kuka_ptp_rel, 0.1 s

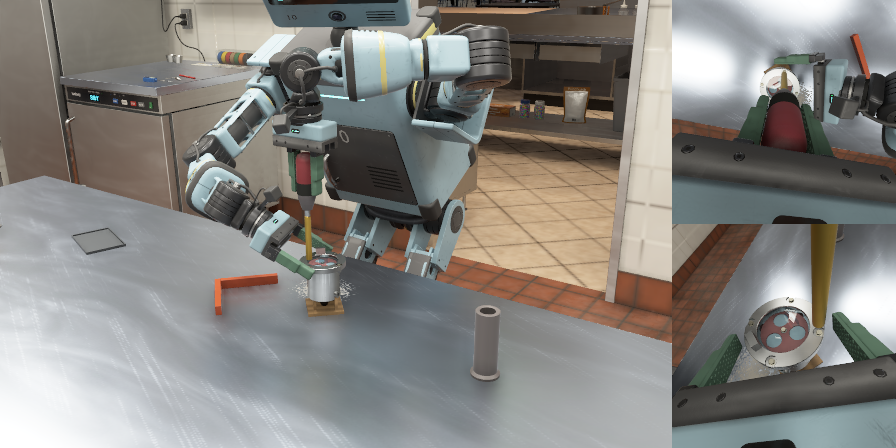R joints 91 0 -73 63 -68 59 -68, 485 194 100, -32 81 -50, 93 36 0, 108. L joints 145 39 -109 98 111 -87 55, 518 207 260, -1 -1 -100, 2 -100 1, 36. Torso joints 387. Base. Camera 1440 1010 630, -73 -59 -34, -62 79 -3

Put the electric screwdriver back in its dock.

R: PTP_REL {A1 0.99, A2 1.97, A3 -0.19, A4 2.74, A5 -0.38, A6 0.34, A7 1.92}
L: PTP_REL {A1 0.51, A2 0.52, A3 0.36, A4 -0.31, A5 0.31, A6 -0.94, A7 -0.62}
L: GRIP(25.7)
